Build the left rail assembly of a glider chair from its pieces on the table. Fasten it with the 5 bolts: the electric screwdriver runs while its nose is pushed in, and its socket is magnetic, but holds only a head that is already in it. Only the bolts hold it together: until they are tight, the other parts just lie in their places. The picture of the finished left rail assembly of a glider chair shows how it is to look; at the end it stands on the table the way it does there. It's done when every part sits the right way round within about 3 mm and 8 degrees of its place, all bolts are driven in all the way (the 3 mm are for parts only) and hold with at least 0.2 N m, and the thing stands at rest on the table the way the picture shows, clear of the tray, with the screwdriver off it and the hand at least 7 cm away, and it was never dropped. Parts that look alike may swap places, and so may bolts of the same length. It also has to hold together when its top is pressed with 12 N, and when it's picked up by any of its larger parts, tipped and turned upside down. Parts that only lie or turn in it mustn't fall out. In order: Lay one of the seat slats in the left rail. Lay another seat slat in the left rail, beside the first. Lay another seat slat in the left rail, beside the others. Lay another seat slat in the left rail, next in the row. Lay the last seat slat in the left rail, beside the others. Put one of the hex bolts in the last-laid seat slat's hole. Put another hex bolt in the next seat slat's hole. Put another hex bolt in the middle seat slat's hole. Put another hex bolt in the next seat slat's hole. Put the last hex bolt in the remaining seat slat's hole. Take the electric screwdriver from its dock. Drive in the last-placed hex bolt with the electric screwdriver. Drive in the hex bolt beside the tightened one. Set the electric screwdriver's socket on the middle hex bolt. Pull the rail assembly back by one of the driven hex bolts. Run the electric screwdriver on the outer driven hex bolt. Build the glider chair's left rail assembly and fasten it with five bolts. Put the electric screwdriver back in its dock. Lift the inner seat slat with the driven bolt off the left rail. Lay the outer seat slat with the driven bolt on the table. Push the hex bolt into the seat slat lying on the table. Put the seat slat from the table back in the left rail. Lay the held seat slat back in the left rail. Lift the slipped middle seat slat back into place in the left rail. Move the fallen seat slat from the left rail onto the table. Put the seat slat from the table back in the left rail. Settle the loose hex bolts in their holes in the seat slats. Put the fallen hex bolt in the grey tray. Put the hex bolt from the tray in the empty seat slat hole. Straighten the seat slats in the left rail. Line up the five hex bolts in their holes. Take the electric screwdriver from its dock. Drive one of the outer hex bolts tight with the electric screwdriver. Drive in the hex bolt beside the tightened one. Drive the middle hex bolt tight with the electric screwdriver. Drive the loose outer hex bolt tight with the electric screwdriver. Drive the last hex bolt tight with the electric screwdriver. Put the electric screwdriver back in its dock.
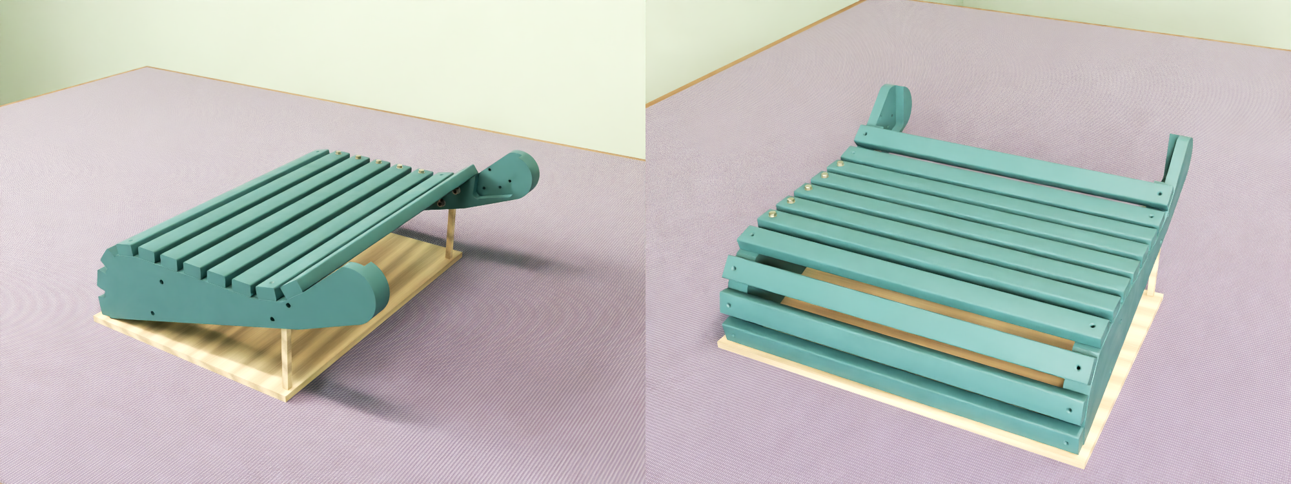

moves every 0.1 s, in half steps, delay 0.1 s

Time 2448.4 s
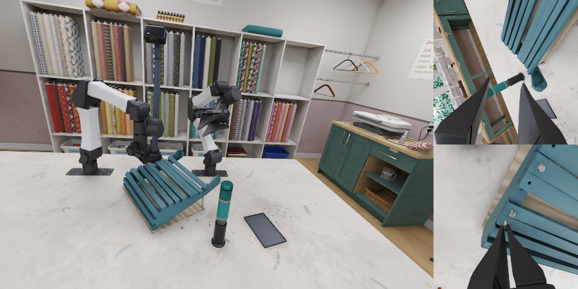C522 R425610455501600491598497480006 L485566451470561427551575542044

hold
hold
hold
hold
hold
hold
